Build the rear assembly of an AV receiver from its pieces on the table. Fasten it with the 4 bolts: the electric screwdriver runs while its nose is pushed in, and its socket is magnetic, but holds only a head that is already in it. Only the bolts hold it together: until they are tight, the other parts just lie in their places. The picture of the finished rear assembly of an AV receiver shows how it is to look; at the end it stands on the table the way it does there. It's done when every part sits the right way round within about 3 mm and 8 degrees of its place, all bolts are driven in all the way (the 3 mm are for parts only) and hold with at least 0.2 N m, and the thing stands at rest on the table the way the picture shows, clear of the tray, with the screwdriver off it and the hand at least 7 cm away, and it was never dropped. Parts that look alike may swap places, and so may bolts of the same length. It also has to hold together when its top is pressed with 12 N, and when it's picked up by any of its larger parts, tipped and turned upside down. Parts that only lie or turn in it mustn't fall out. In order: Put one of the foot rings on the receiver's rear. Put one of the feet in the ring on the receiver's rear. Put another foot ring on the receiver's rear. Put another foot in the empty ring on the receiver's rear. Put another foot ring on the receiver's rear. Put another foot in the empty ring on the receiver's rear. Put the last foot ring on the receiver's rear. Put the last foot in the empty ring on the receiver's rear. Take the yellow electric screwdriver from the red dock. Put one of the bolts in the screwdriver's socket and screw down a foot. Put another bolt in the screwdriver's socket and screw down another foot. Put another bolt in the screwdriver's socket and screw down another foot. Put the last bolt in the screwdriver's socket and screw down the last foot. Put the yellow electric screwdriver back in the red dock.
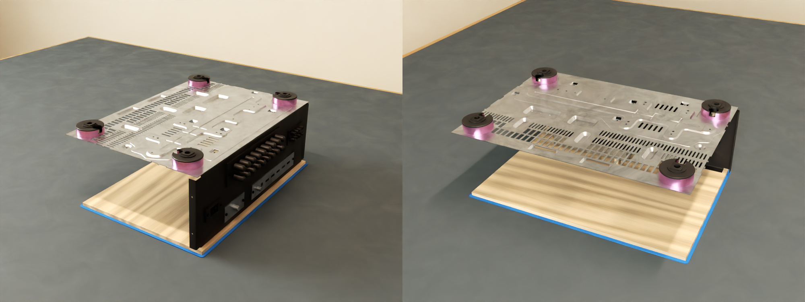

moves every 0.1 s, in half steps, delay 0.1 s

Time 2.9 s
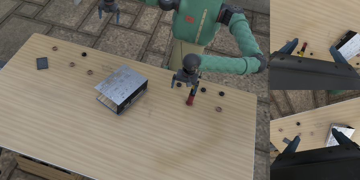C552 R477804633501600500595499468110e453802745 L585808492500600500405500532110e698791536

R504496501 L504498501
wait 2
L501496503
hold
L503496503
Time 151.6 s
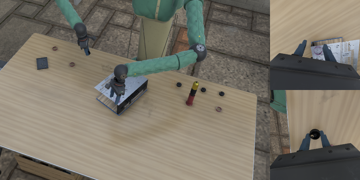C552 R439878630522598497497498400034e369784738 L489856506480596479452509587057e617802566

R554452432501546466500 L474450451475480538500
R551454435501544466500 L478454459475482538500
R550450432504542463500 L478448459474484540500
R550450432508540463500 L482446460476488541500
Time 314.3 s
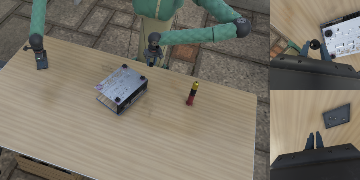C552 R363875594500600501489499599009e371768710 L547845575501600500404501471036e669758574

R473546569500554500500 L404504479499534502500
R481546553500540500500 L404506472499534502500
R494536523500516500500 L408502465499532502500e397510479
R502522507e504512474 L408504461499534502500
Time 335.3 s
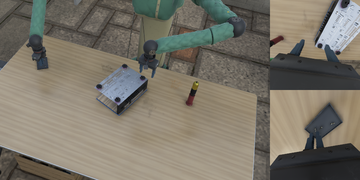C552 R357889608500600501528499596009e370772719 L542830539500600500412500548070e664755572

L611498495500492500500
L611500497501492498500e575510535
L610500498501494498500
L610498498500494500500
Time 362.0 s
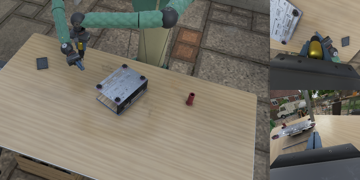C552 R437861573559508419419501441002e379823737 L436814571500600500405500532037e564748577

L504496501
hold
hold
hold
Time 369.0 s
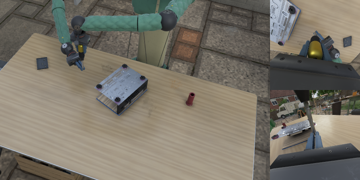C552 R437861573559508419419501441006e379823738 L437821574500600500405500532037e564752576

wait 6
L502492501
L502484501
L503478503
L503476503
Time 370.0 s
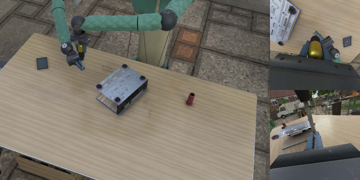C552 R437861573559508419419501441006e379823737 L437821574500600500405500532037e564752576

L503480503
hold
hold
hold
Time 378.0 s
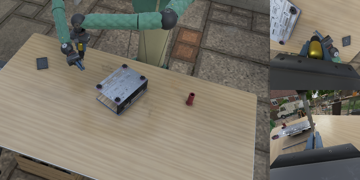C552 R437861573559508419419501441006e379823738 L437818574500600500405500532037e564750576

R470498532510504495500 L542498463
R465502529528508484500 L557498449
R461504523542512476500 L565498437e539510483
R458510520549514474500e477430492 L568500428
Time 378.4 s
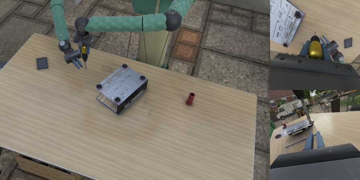C552 R431861578557513419418511444012e376816742 L444818567500600500405500532037e572751573

R458514520551514475500e484442491 L568500428
R460514520551514475500e487452489 L569502430
R460512520549514472500e489458488 L569502432
R461512521549514472500e492468487 L566506435
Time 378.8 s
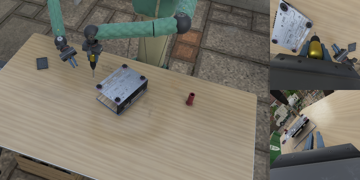C552 R421865582553531421418545463012e372801743 L458820551500600500405500532037e584751569

R460510520548518476500 L548508451
R462512519547526478500 L526518477
R458510518547530480500 L510518495
R458510520545532479500
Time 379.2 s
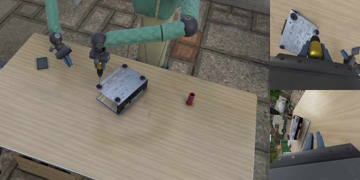C552 R412868587550548428427568495012e370791743 L468823540500600500405500532037e593754567

R458510520545532479500
R457510522547532480500
R460510520546532482500
R463510522544532481500
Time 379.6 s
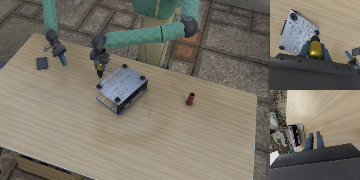C552 R403872591543564436442573534012e369782742 L468825540500600500405500532037e593754567

R461510521542536482500
R458510520540540488500
R456510519537544491500
R457508522536546493500
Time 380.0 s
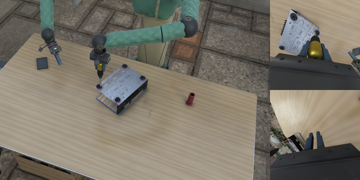C552 R394875595536577448465563569012e369778741 L468825540500600500405500532037e593754567

R459508522536544493500
R457510522537544491500
R456510524537546491500
R459508522536544493500
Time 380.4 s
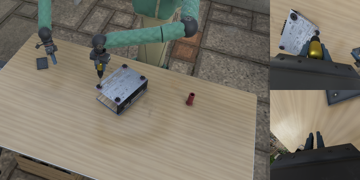C552 R384878600526588460496543590012e368776739 L468825540500600500405500532037e593754567

R457506522533546496500
R457506522529550501500e500490462
R457506522525552506500 Le478510503
R460506520525550508500
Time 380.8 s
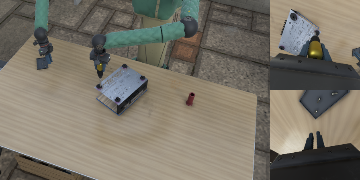C552 R374880605517595474530520593012e368773735 L468825540500600500405500532037e593755567

R459508522525552506500
R458510524525552506500
R459508522525552508500
R464508520523550508500
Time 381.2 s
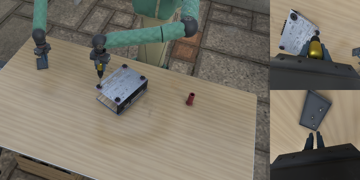C552 R364883609506599489564505577012e368772731 L468825540500600500405500532037e593754567

R473514517519538506500
R487524508509518503500
R497522503
R501510504
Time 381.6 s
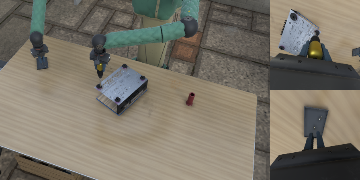C552 R358887612500600501582499558012e369772725 L468825540500600500405500532037e593754567

hold
hold
hold
hold
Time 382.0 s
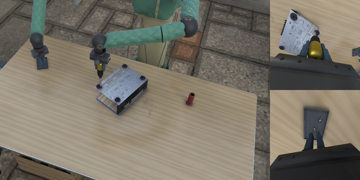C552 R358889612500600501582499558012e369773725 L468825540500600500405500532037e593754567

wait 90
R501498503
R501502503
R504506501500502500500
R504508501
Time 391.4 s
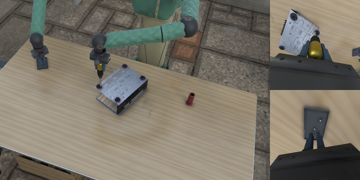C552 R358889613500600501582499558012e369773725 L468825540500600500405500532037e593754567

R504508501500502500500
R503508503500502500500
R503506503500502500500
R503506503500502500500
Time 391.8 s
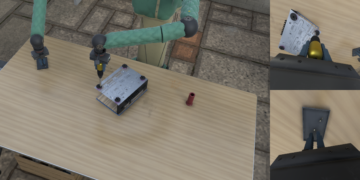C552 R358892612501600501583499556012e369774724 L468825540500600500405500532037e593754567

R503506503
R504506501
R502502501
R502500501
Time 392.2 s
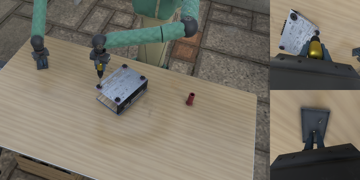C552 R358894613501600501583499555012e369774723 L468825540500600500405500532037e593754567

R501500503
hold
R502496501
hold
hold
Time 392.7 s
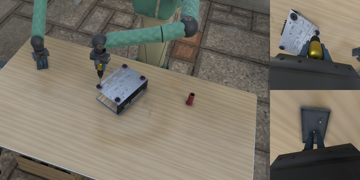C552 R358895613501600501583499555012e369775723 L468825540500600500405500532037e593754567

R503496503
hold
hold
R501496503500500500497
R501496503500500500508
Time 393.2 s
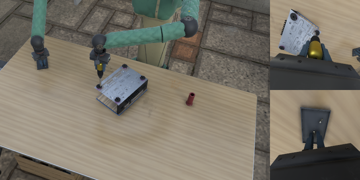C552 R358895613501600501583499556012e369775723 L468825540500600500405500532037e593754567

R504496501500500500497
hold
R502496501500500500497
hold
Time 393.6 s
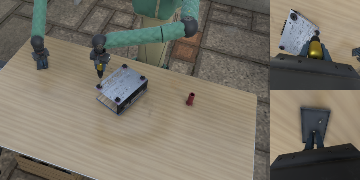C552 R358895613501600501583499556002e369775723 L468825540500600500405500532037e593754567

R501496503500500500497
hold
R502496501499500502497
hold
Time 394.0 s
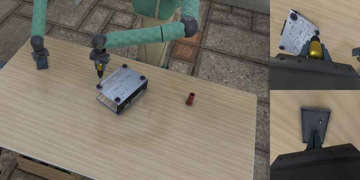C552 R358895613501600501583499556002e369775723 L468825540500600500405500532037e593754567

R504496501500500500500
hold
R501496503500500500508
hold
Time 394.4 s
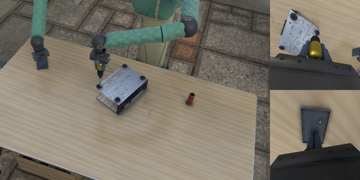C552 R358895613501600501583499556002e369775723 L468825540500600500405500532037e593754567

R501496503500500500508
hold
hold
R504496501
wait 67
L503500503
L503504503
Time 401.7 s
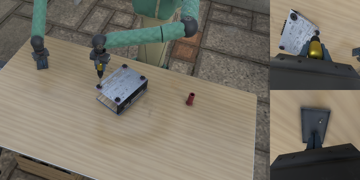C552 R358895613501600501583499556002e369775723 L468825540500600500405500532037e593754567

L504506501
L502504501
L502502501
L503500503
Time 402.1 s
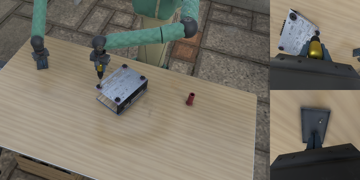C552 R358895613501600501583499556002e369775723 L468827540500600500405500532037e593755567

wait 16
L502494501
hold
L502496501
L504498501
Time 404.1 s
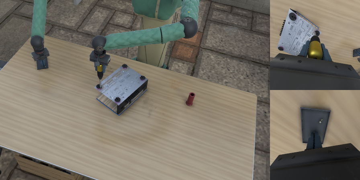C552 R358895613501600501583499556002e369775723 L468828540500600500405500532037e593756566

L503498503
L501498503
L502498501
L504498499
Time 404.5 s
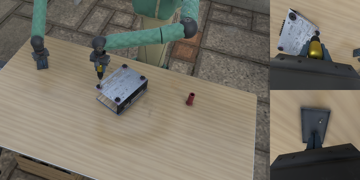C552 R358895613501600501583499556002e369775723 L468828540500600500405500532037e593756566

hold
L504496501
L504498501
hold
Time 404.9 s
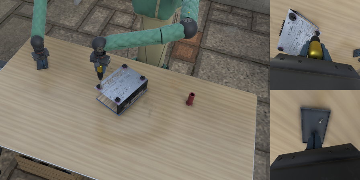C552 R358895613501600501583499556002e369775723 L468829540500600500405500532037e593756566

L503498503
L503498503
hold
L504496501
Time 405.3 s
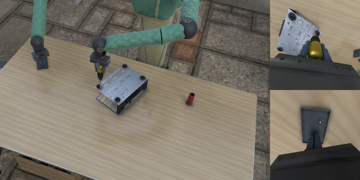C552 R358895613501600501583499556002e369775723 L468830540500600500405500532037e593757566

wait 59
L504500501
L504502501
L504504501
L504506501
hold
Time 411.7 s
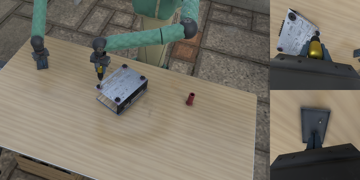C552 R358895613501600501583499556002e369775723 L468830540499600500405500532037e593757566

hold
L504506501
hold
hold
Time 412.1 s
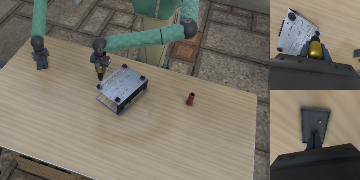C552 R358895613501600501583499556002e369775723 L468831540499600500405499532037e593758566

hold
L503506503
hold
L504506501
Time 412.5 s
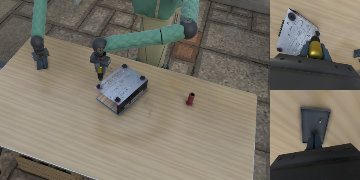C552 R358895613501600501583499556002e369775723 L468831540499600500405500532037e593758566

L504506501
hold
hold
hold
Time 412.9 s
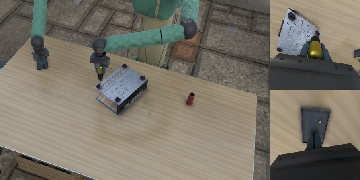C552 R358895613501600501583499556002e369775723 L468831540499600500405500532037e593758566

hold
Le485560499
hold
L504508501
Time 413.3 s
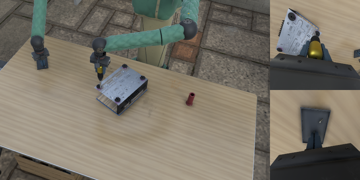C552 R358895613501600501583499556002e369776723 L468831540500600499405500532037e593761566

hold
hold
L504506501
hold
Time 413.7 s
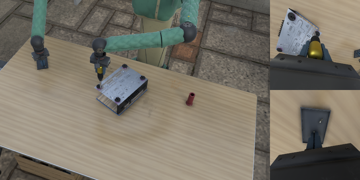C552 R358895613501600501583499556002e369776723 L468831540500600500405500532037e593764566

hold
hold
L504506501
hold
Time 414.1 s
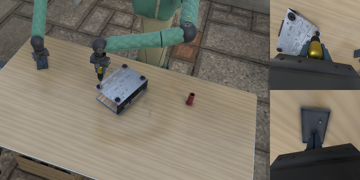C552 R358895613501600501583499556002e369776723 L468831540500600500405500532037e593764566

L503508503
hold
hold
L504506501
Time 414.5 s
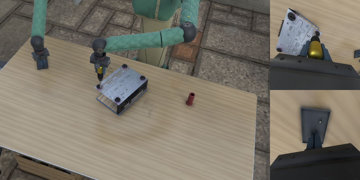C552 R358895613501600501583499556002e369776723 L468832540500600499405500532037e593764566

hold
L504506501
L504508501
hold
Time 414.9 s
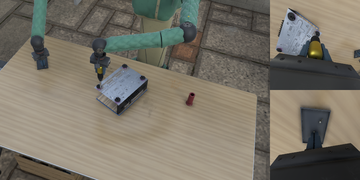C552 R358895613501600501583499556002e369776723 L468832540500600500405500532037e593764566

hold
hold
hold
hold
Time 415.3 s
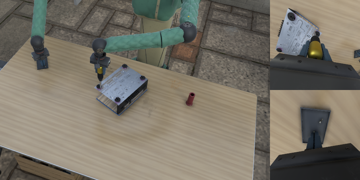C552 R358895613501600501583499556002e369776723 L468832540500600500405500532037e593764566

hold
hold
hold
hold
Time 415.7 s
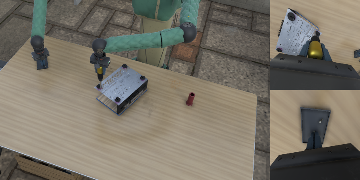C552 R358895613501600501583499556002e369776723 L468832540500600500405500532037e593764566

L503508503
hold
hold
L504508501
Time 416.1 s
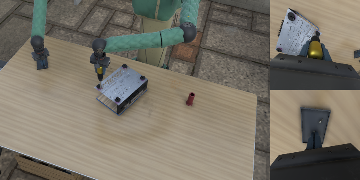C552 R358895613501600501583499556002e369776723 L468832540500600499405500532037e593764566

hold
hold
hold
Le487572500
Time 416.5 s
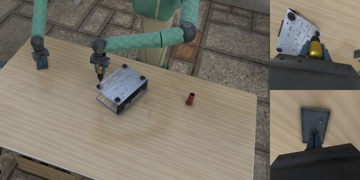C552 R358895613501600501583499556002e369776723 L468832540500600500405500532037e593764566

L504506501
R504480501 L506488502
R506460502 L505460504
R515454501497486495500 L496446524
